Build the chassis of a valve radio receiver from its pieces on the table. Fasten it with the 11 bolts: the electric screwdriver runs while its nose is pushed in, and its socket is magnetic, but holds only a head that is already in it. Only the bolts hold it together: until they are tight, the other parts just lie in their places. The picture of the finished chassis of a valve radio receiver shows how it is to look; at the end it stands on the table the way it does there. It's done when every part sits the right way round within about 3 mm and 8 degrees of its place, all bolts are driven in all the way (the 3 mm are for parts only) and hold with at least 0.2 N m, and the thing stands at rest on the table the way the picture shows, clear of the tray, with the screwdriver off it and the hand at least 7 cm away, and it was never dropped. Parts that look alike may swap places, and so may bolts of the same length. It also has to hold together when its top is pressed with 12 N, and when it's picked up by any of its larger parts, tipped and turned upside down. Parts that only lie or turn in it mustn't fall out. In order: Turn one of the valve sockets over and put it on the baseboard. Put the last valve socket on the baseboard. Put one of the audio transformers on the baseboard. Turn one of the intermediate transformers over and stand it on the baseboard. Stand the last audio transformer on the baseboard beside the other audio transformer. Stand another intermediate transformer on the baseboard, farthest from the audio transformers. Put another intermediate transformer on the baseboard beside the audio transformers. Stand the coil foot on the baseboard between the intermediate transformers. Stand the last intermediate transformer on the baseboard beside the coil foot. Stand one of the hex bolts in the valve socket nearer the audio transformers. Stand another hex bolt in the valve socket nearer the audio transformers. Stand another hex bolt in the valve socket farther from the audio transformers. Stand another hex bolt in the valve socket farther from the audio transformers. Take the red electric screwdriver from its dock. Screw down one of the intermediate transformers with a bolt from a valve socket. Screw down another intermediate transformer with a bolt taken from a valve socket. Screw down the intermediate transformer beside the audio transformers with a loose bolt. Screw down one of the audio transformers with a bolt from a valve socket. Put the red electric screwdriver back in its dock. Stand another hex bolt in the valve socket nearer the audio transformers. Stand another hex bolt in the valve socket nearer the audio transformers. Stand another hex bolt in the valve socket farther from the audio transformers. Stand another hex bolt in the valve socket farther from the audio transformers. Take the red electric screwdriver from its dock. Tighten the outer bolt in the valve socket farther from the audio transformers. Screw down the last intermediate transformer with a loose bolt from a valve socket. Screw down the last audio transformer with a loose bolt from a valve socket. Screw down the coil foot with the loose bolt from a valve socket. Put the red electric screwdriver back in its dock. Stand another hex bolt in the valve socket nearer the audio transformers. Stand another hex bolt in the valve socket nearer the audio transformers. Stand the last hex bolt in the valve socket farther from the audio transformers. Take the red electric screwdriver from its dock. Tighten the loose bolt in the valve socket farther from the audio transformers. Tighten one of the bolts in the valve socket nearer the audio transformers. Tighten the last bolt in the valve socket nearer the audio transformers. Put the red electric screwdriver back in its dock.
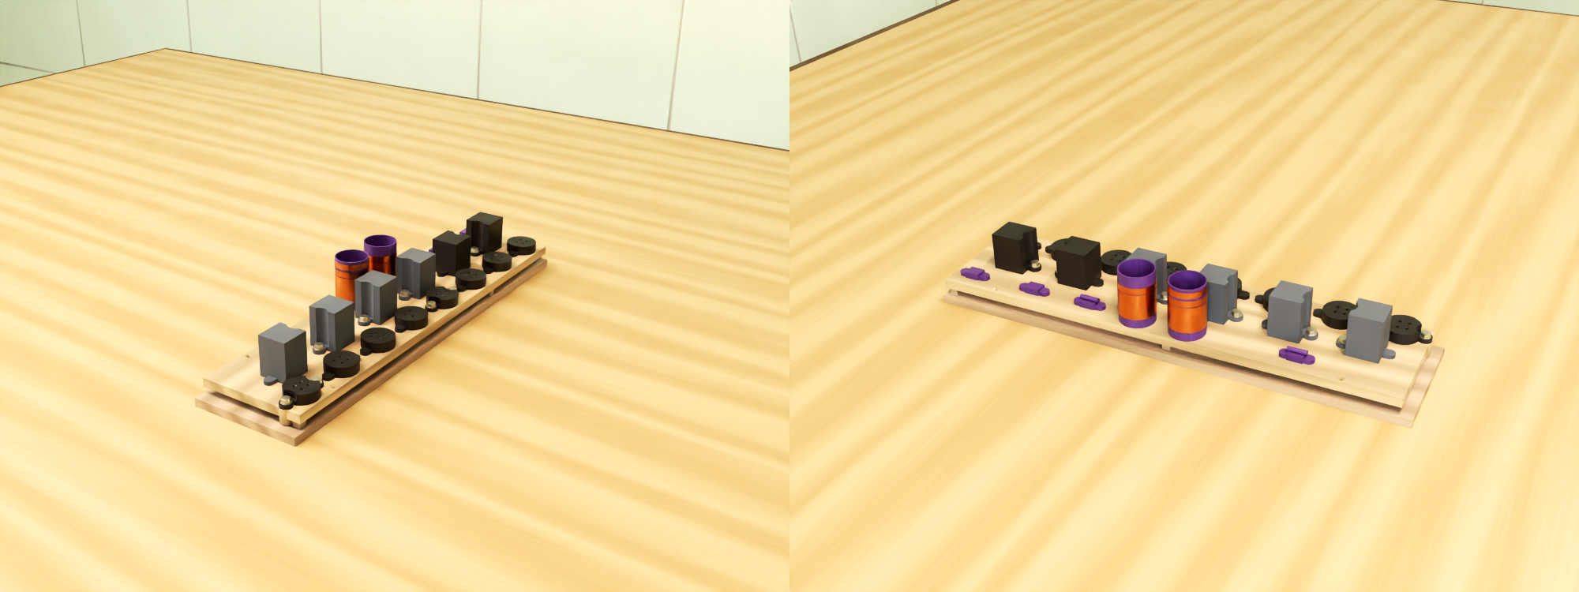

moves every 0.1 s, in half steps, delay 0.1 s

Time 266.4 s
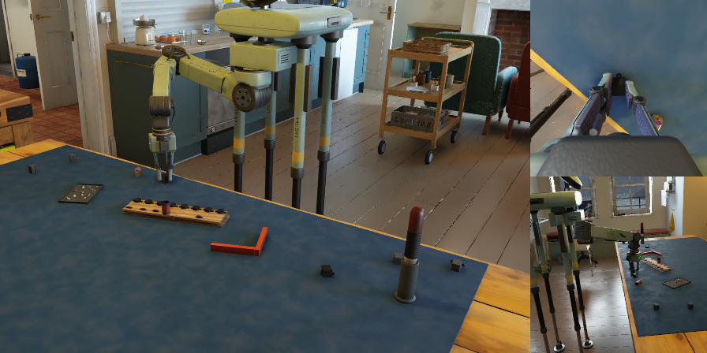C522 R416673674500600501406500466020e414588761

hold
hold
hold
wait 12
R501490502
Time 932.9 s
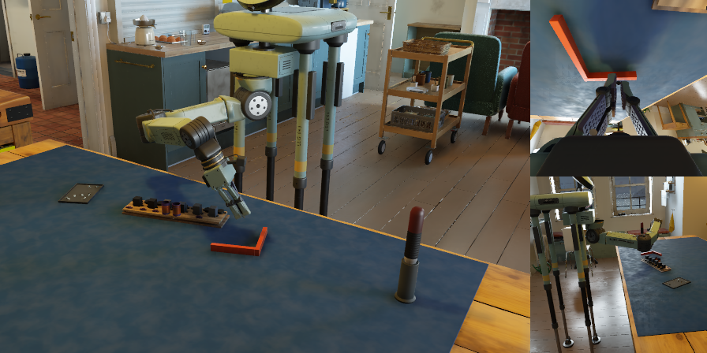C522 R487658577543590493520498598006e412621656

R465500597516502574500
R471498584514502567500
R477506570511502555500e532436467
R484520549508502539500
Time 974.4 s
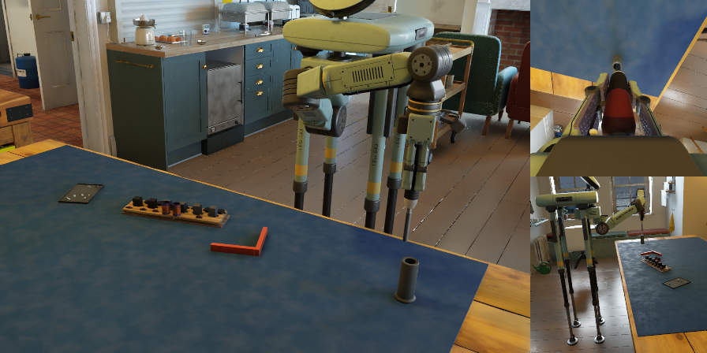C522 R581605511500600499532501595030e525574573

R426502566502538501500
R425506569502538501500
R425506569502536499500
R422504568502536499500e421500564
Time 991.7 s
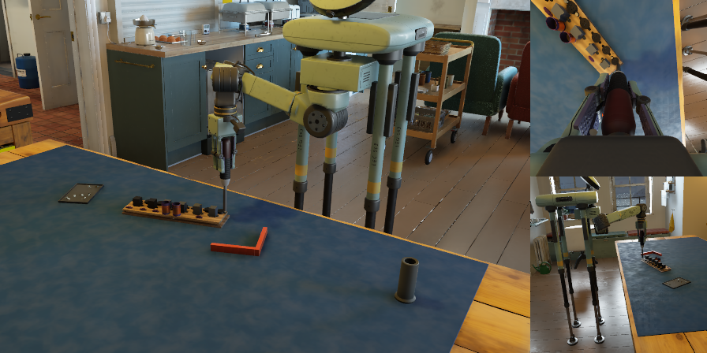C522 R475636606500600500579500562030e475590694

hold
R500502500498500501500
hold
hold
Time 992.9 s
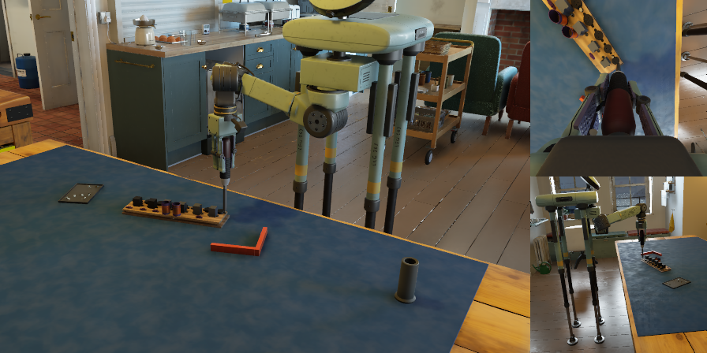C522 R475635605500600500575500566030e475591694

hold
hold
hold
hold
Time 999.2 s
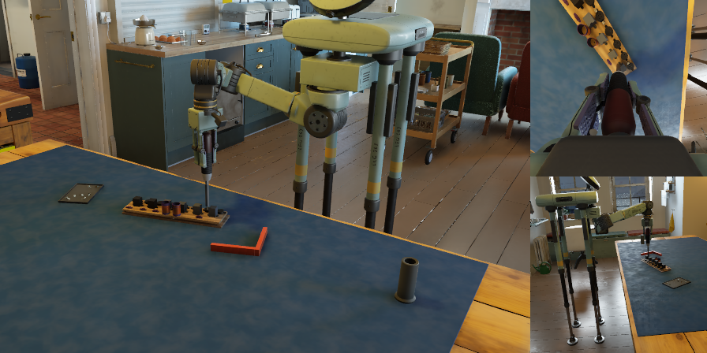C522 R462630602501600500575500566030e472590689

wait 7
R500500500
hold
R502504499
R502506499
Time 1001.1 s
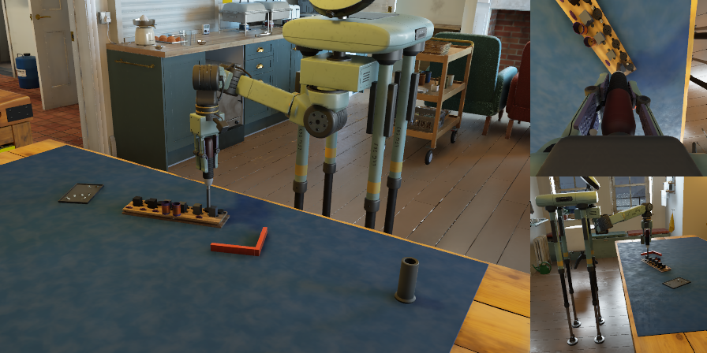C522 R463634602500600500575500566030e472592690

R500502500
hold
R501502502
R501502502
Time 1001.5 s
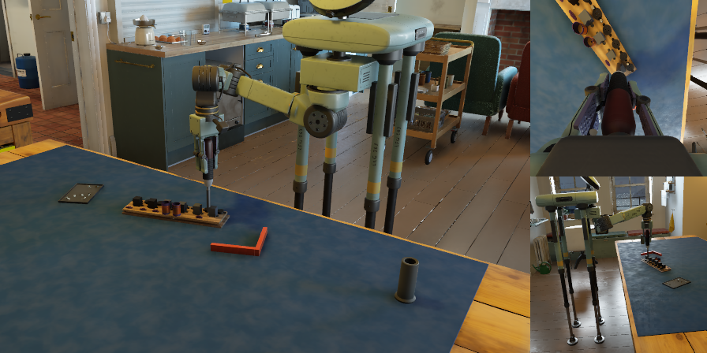C522 R462635602501600500575500566030e472592690

R500504500
R500504500
R500504500
R500502500
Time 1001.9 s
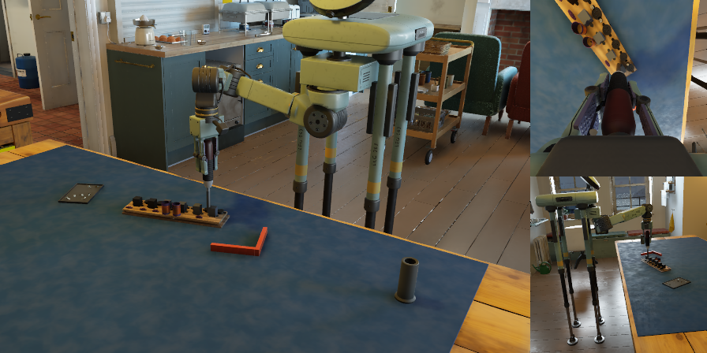C522 R462636602501600499575500566030e472593691

R500498500
hold
hold
hold
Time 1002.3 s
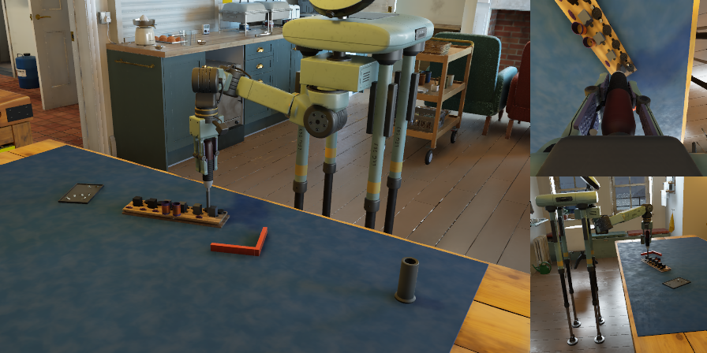C522 R462636602501600499575500566030e472593691

hold
hold
hold
hold
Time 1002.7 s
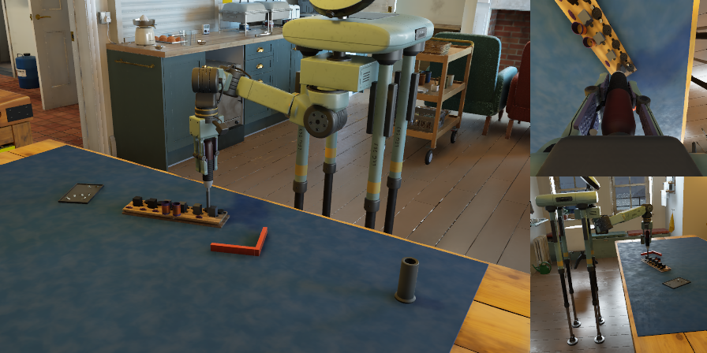C522 R462636602501600499575500566030e472593690

R500500500
R502504499
R502508499
R502512499
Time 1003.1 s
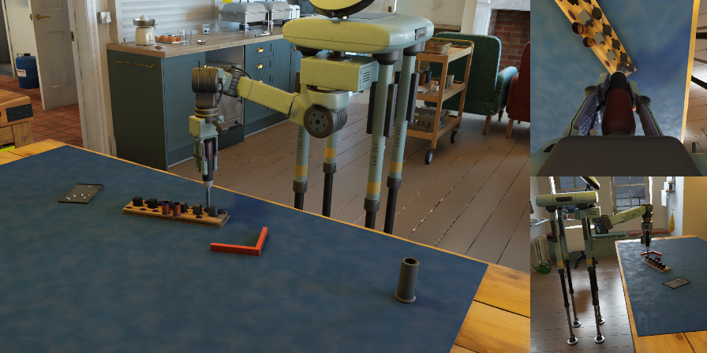C522 R462636602500600499575500566030e472593690

R500514500
R500512500
hold
R498510501
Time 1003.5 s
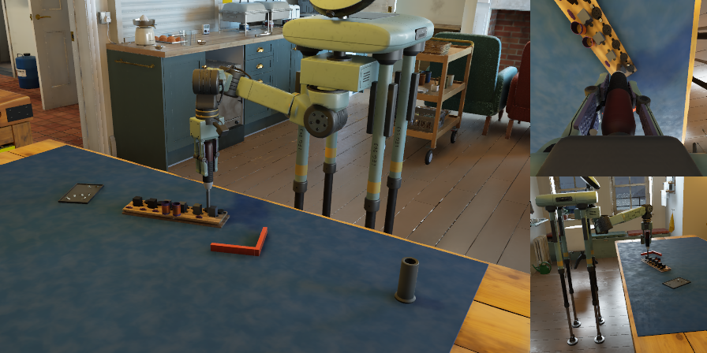C522 R462637602500600499575500566030e472593691

hold
hold
R500510500
hold
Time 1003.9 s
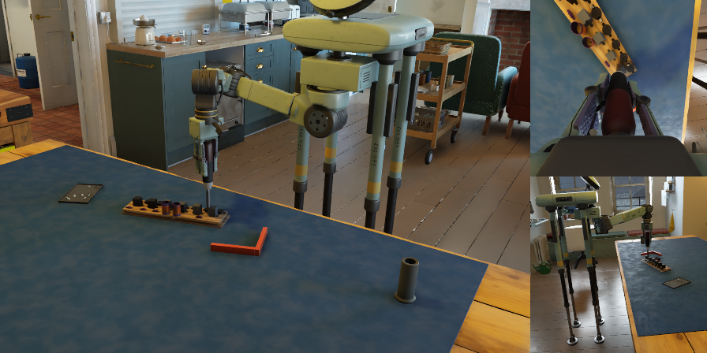C522 R462637602501600499575500566030e472593691

hold
R500510500
hold
R500510500
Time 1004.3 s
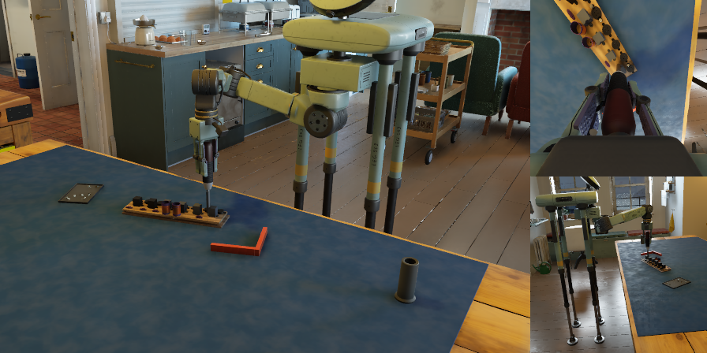C522 R462637602501600499575500566030e472594691

R500512500
hold
hold
hold
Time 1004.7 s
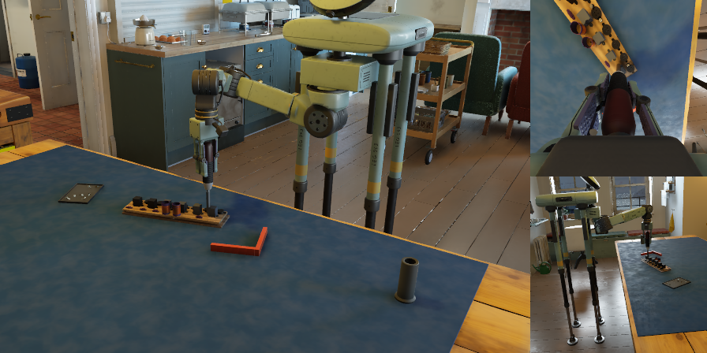C522 R462637602501600499575500566030e472594691

R500512500
hold
hold
hold
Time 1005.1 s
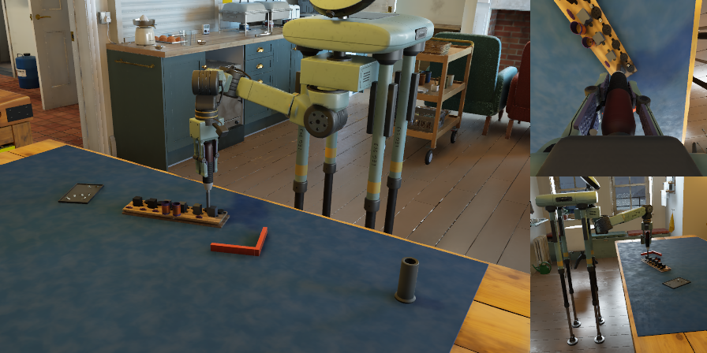C522 R462638602501600499575500566030e472594691

hold
R501512502
hold
hold
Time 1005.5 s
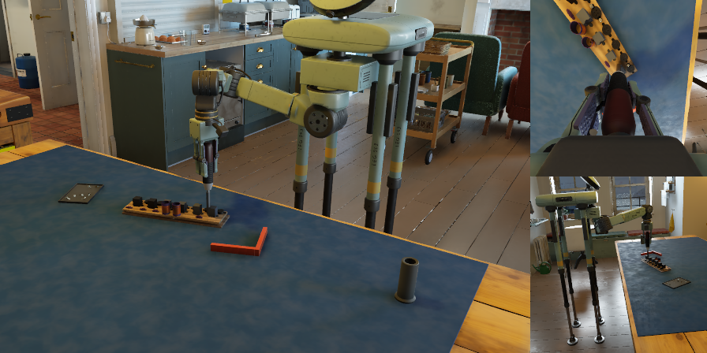C522 R462638602501600499575500566030e472594691

hold
R499512498
hold
hold
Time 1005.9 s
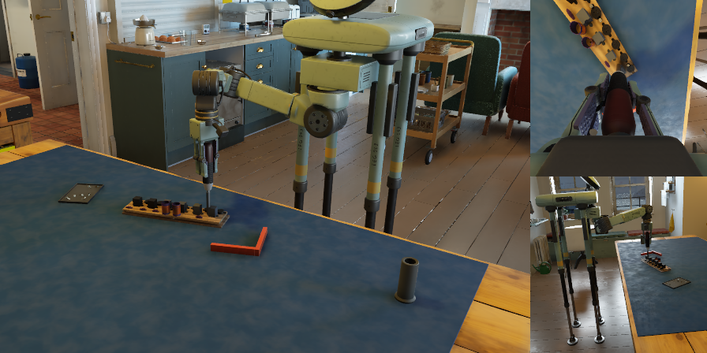C522 R462638602501600499575500566030e472594691

R500514500
hold
hold
hold
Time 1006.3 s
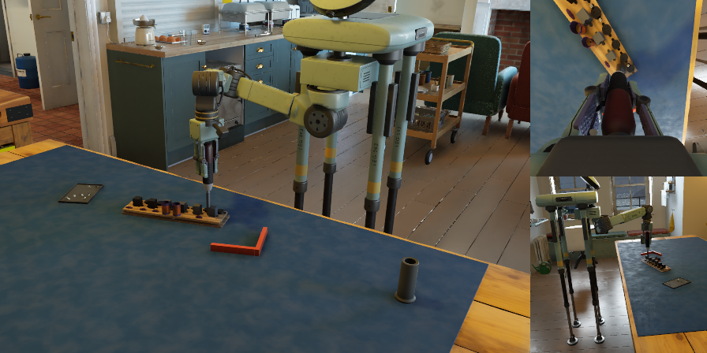C522 R462638602500600499575500566030e472594691

hold
R500514500
hold
R500516500
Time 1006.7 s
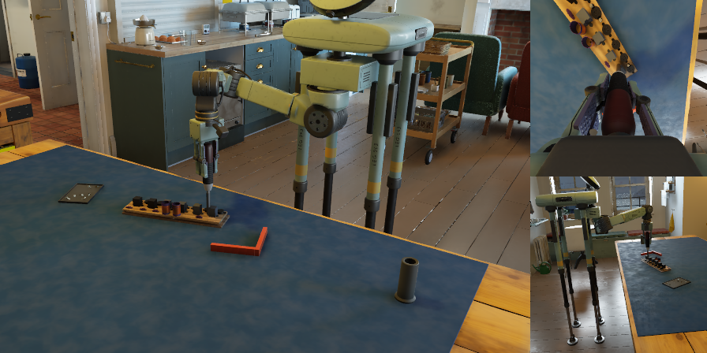C522 R462638602500600500575500566030e472594690

hold
hold
hold
hold
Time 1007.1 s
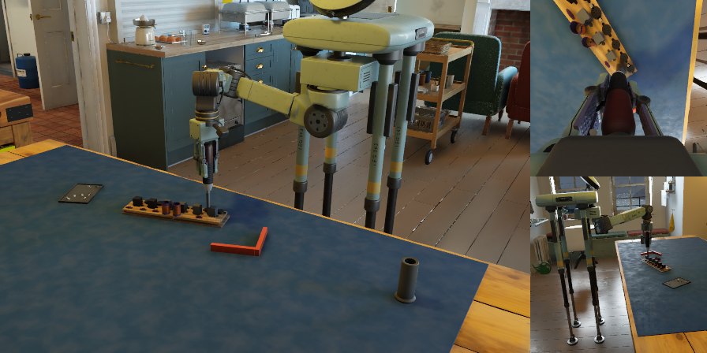C522 R462638602500600499575500566030e472594690

hold
hold
hold
hold
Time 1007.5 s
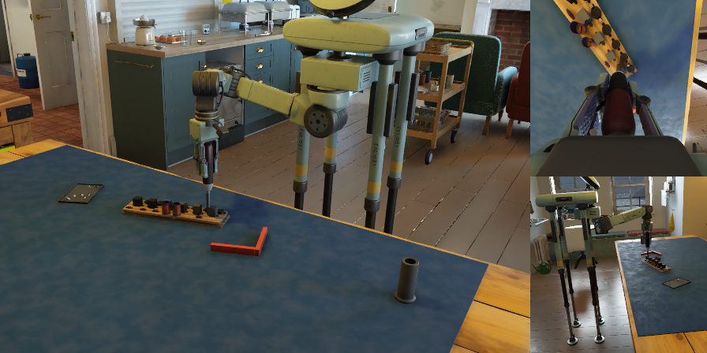C522 R462638602500600499575500566030e472594690

hold
hold
R500514500
R500506500
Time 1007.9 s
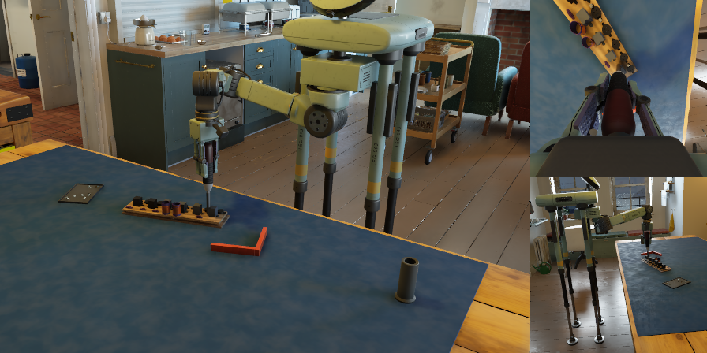C522 R462638602500600499575500566030e472594690

R498500501499500496500
R490498503497500490500e501500504
R483500505495500485500e504496507
R475504506496500480500e504496505
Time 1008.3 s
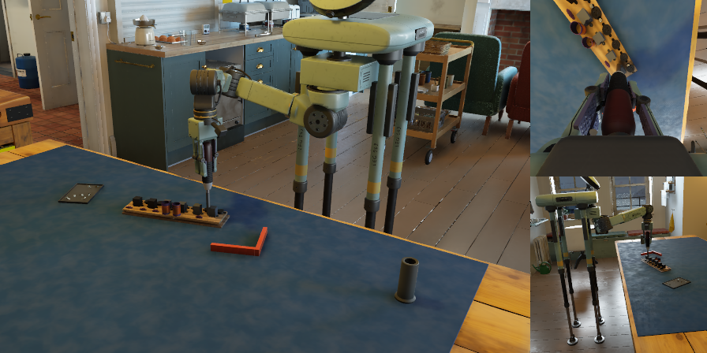C522 R461637602503600499575498566030e472593691

R471506507495500478500
R471506509495500476500
R473508508495500478500e495520497
R473508508495500478500e497504497
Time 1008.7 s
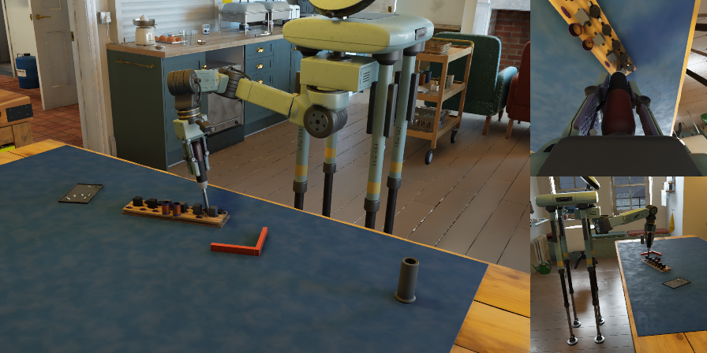C522 R455638604519598495574489566030e472595691

R475510506495500478500e496496493
R475510506495500478500
R477508507494500481500
R485498505496500489500e498500494
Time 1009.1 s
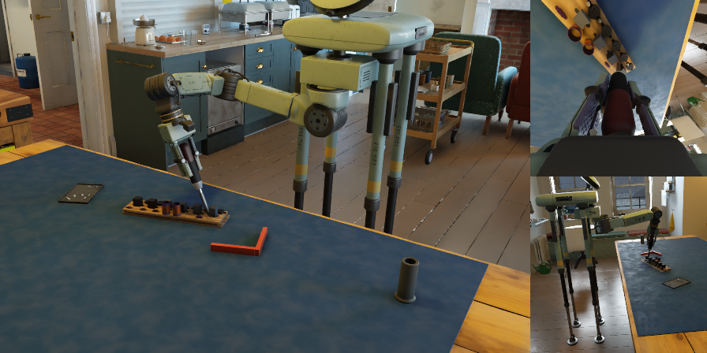C522 R449639605535593491572479567030e470597689

R492490502
Re504482499
R498496501
hold
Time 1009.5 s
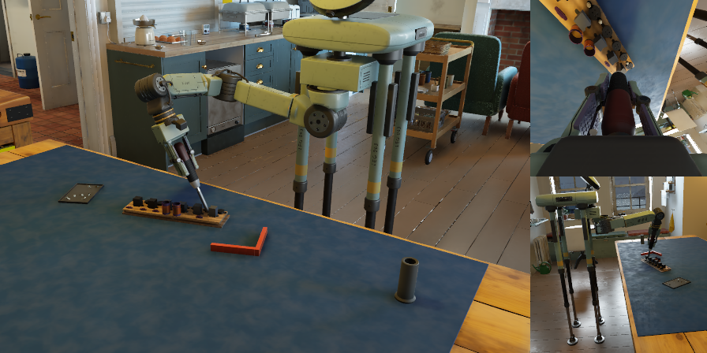C522 R447639606540591490570477567030e470596688

hold
hold
hold
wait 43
R506492500502500506500
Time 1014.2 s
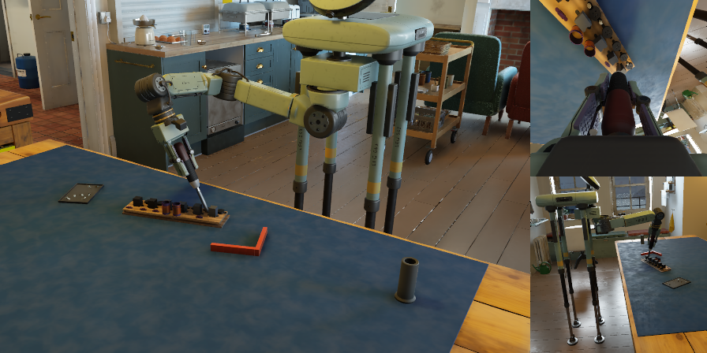C522 R447639606540591490571477567030e470595688

R514484498504500511500
R524474495505500522500
R531466491507500529500
R533456490507500529500
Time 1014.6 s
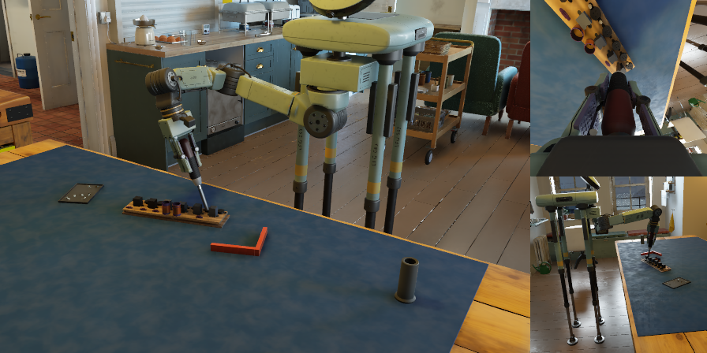C522 R451635605528596493573484566030e472591690

R531446491508500525500
R530458501508520519500
R535478512508546512500
R539490519507562508500e523482527
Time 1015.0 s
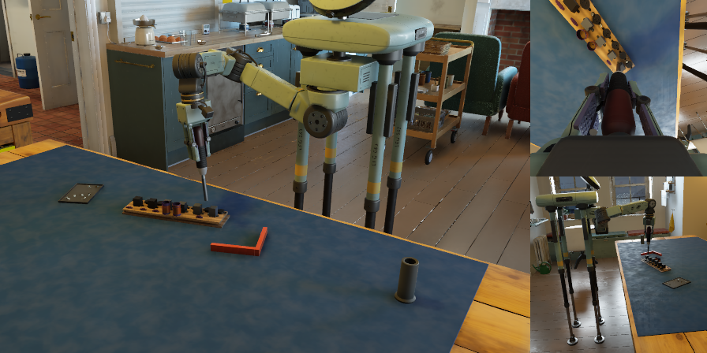C522 R458626604510599497582494557030e477579691

R540494521507566508500e510508526
R534502517505558509500e510508520
R529510514504548507500
R517516509503528503500
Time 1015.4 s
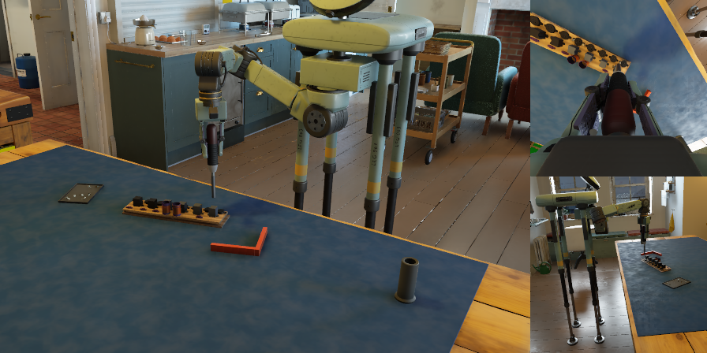C522 R466626608502600498599499515030e481577697

R507522504
R500516500500502500500
R499506498
hold
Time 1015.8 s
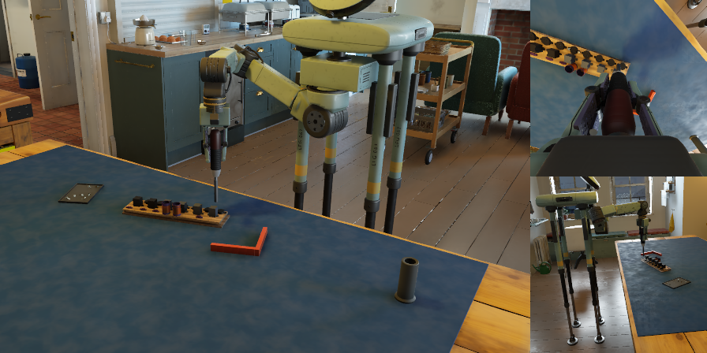C522 R467630609500600499600500506030e482577698

hold
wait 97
R499502498
R501506496
R500508494
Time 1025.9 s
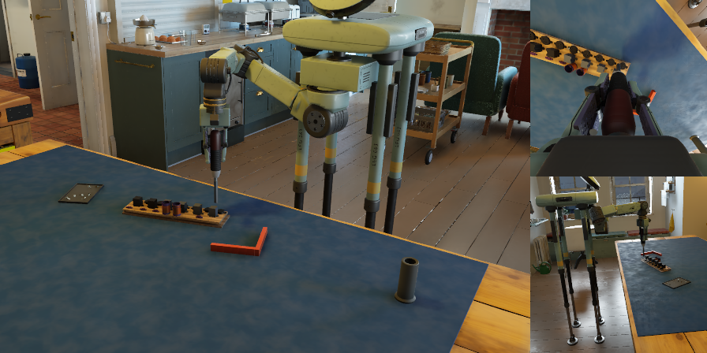C522 R467631609500600499600500507030e482577698

R500508494
R501508496
R501508496
R499508498
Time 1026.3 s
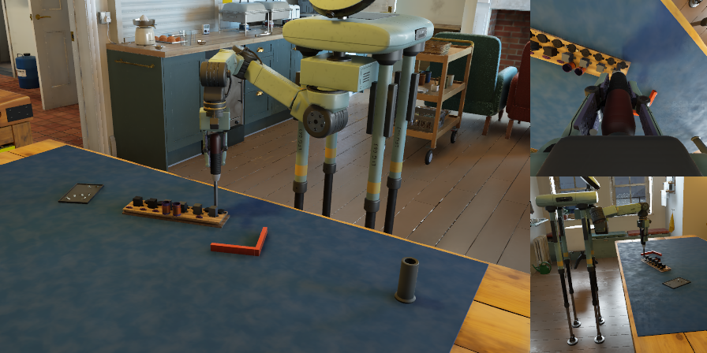C522 R467633607501600499600500507030e481578697

R499508498
R499506498
R500502500
R499502502
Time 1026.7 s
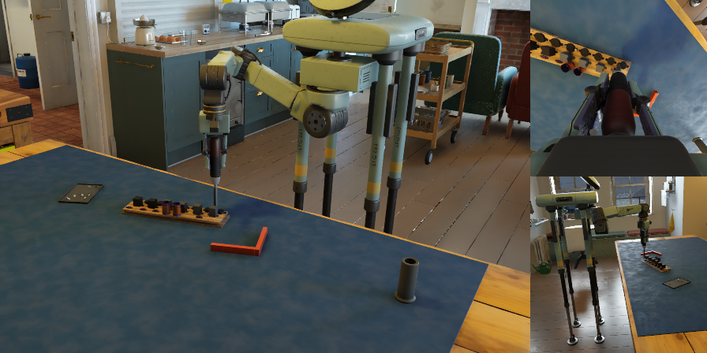C522 R467635607500600499600500507030e481578697

hold
R502500499500498500500
R502500499500486500500
R502500499500472500500
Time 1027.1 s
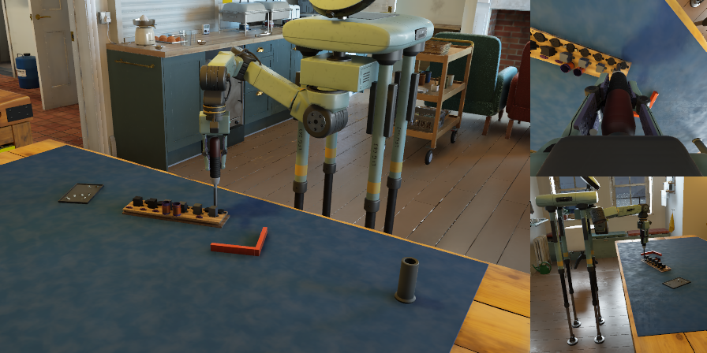C522 R467635607500600499600500509030e481579697

R500502500500468500500
R499502498500466500500
R499502498500466500500
R499504498498466501500
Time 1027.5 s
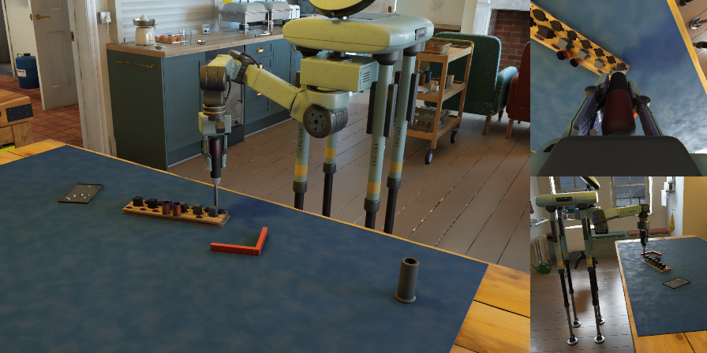C522 R467635607501600500594499533030e479582697

R500504500498466501500
R500502500498464501500
R500502500500464500500
R500504500500466500500
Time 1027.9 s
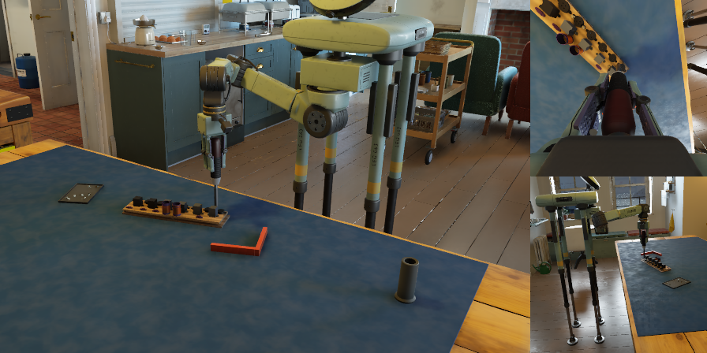C522 R467635607501600500583499556030e478585696

R500504500498466501500
R500502500498466501500
R500502500500466500500
R500504500500466500500
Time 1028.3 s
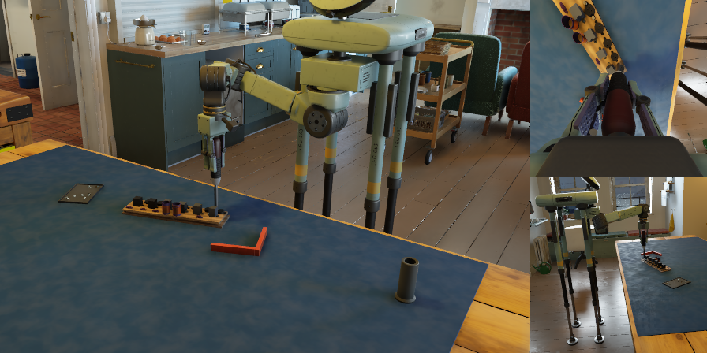C522 R468635607501600500565499576030e476588696

R500504500500466500500
R500504500500466500500
R500504500500466500500
R501504502500464500500e503494503
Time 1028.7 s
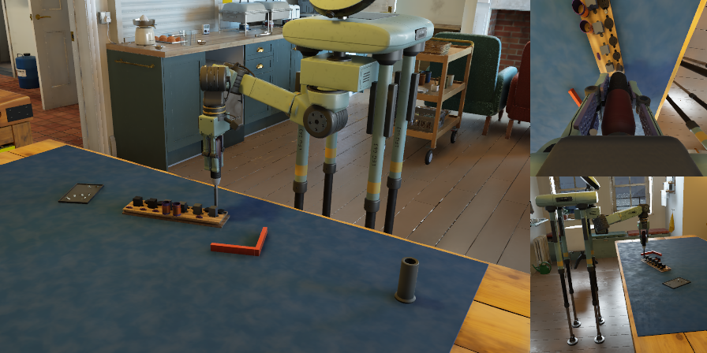C522 R467636607501600500544499590030e475591695

R501504502500466500500e510476505
R501504502500468500500
R501504502500480500500
hold
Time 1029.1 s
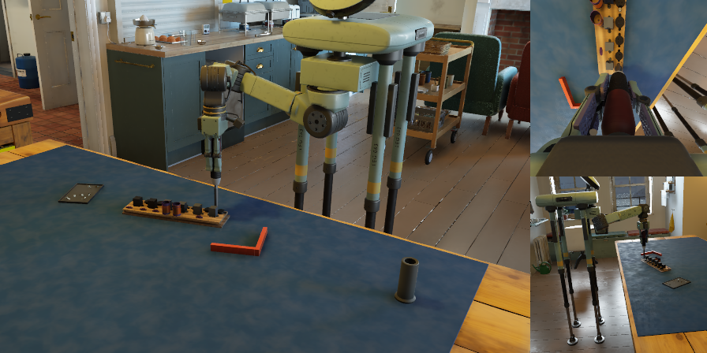C522 R468636607501600500521500598030e476590696

hold
hold
R500502500502500499500
hold
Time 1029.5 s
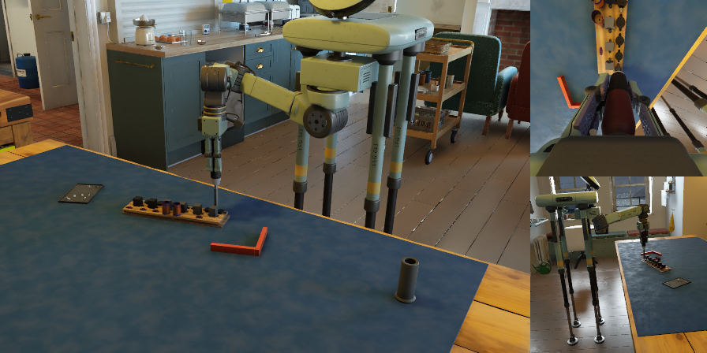C522 R468636607501600500520500598030e476590696

R502500499
R502496499500500500500
R502492499
hold
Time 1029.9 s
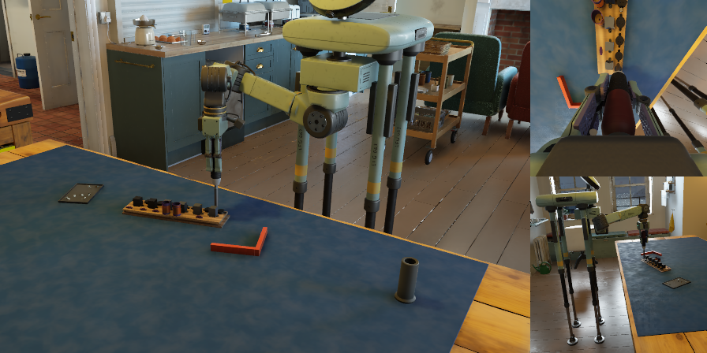C522 R468636607501600500520499598030e476590696

hold
hold
hold
hold
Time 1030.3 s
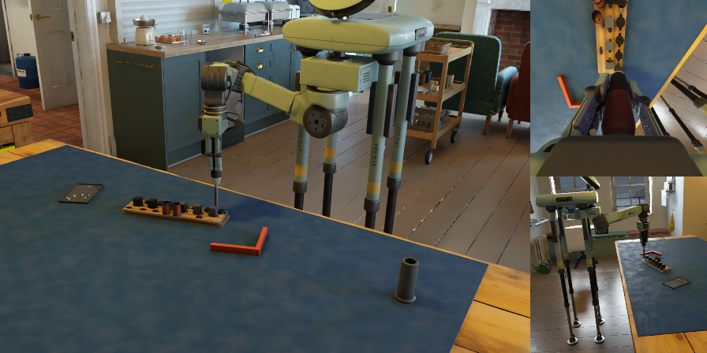C522 R468635607501600500520499598030e476590696

hold
hold
hold
hold
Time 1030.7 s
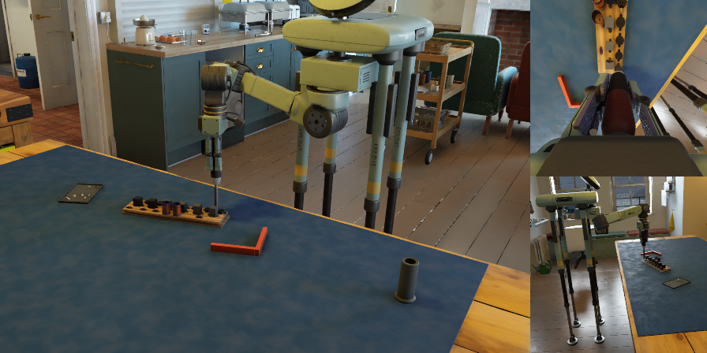C522 R468635607501600500520499598030e476590696

hold
hold
hold
hold
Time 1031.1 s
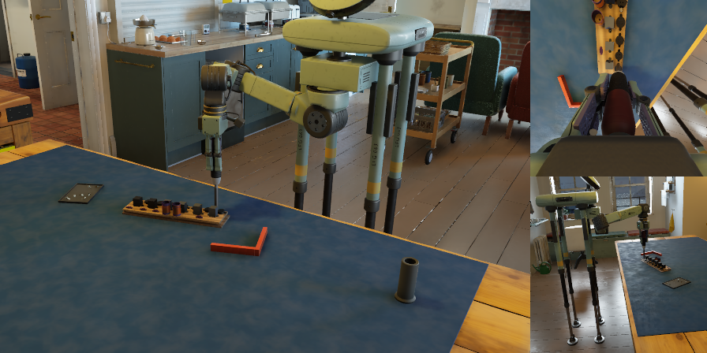C522 R468635607501600500520499598030e476590696

hold
hold
hold
R500496500
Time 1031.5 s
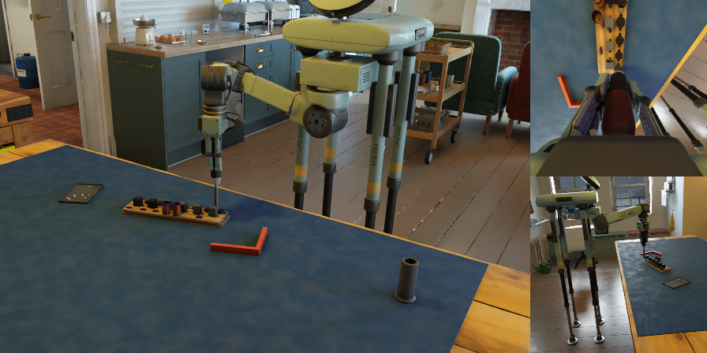C522 R468635607501600500520499598030e476590696

R500494500
R498492501
R498492501
R498486501
